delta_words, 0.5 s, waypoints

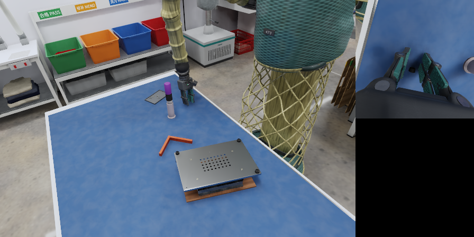R -6 806 1207, 9 99 -12, -79 0 -61, 32. Base. Camera 831, -6 61 79, 100 9 0

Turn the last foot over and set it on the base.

R right 1 down 5 near 3 tipaway 10 tipleft 8 B500500499
